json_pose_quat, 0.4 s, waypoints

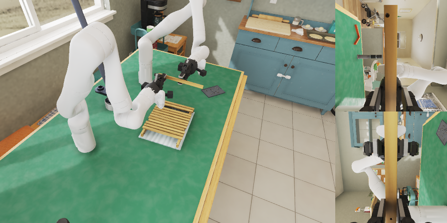R 345 -24 329, 0 100 1, 0 1 -100, 15. L 426 22 330, 0 -100 0, 0 0 100, 30. Camera 678 -801 889, -26 69 -67, 92 40 5
{"right": {"position": [0.345, -0.024, 0.329], "rotation": [0.709, -0.705, 0.000, 0.000], "gripper": 0.015}, "left": {"position": [0.426, 0.022, 0.330], "rotation": [0.706, 0.708, 0.000, 0.000], "gripper": 0.030}}

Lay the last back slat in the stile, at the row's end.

{"right": {"position": [0.344, -0.038, 0.327], "rotation": [0.700, -0.714, -0.001, 0.000], "gripper": 0.012}, "left": {"position": [0.427, 0.042, 0.330], "rotation": [0.706, 0.708, 0.000, -0.001]}}
